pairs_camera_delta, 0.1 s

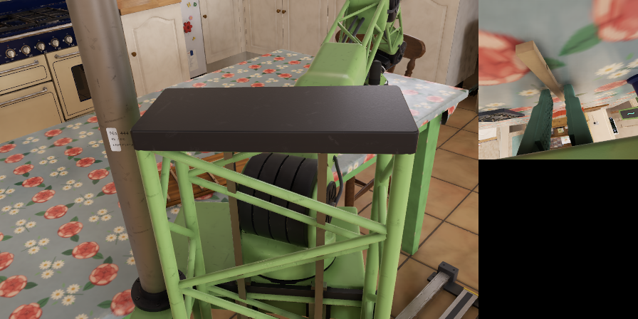R 406 -199 1542, -56 83 7, 50 40 -77, 18. Base. Camera 633, -7 -86 -50

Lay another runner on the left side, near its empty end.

position x=+0 y=+1 z=+0 grip=-18
